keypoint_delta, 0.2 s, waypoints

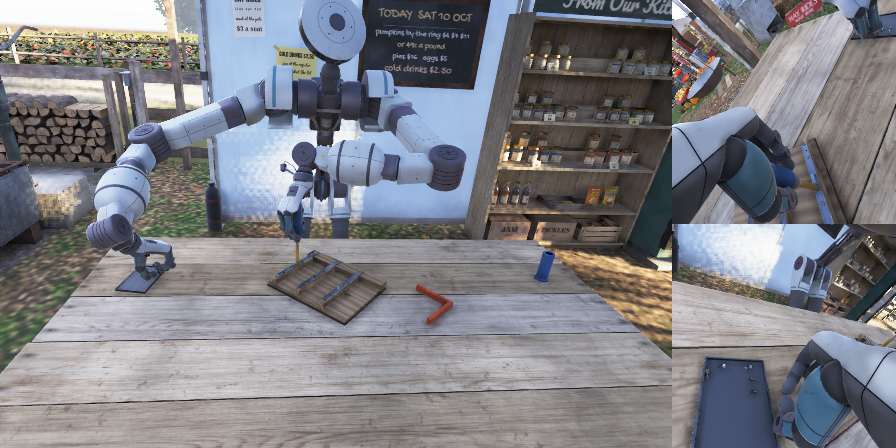R -537 724 1074, -1 100 6, 62 -4 79, 0, tips 24 46 133, 27 71 135, 9 54 93. L -102 591 1164, 20 98 3, 42 -12 90, 22, tips 21 -31 153, 33 -74 154, 9 -73 154. Base. Camera 750, 2 43 90, 100 -5 0

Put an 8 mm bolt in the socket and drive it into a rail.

R500500500t500500500i500500500m500500500 L500502496494502487506499514t501473492i498512496m499512495 B500500500
